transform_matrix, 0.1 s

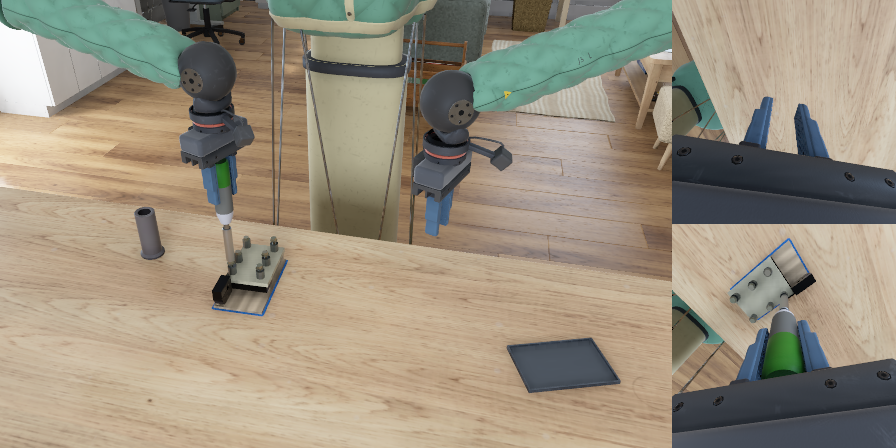R 617 -67 208, 0 0 -100, 94 -34 0, 31. L 589 295 186, 0 0 -100, 94 -34 0, 26. Base. Camera 1413 334 721, -81 -21 -55, -24 97 0
right matrix: 0.341 0.940 0.000 0.617 0.940 -0.341 0.004 -0.067 0.004 -0.002 -1.000 0.208; gripper: 0.031
left matrix: 0.342 0.940 -0.004 0.589 0.940 -0.342 -0.001 0.295 -0.002 -0.003 -1.000 0.186; gripper: 0.026
base: 0.000 0.000 0.000

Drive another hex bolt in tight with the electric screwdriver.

right matrix: 0.341 0.940 0.000 0.617 0.940 -0.341 0.005 -0.066 0.004 -0.001 -1.000 0.208; gripper: 0.000
left matrix: 0.342 0.940 -0.004 0.589 0.940 -0.342 0.001 0.295 -0.001 -0.004 -1.000 0.186
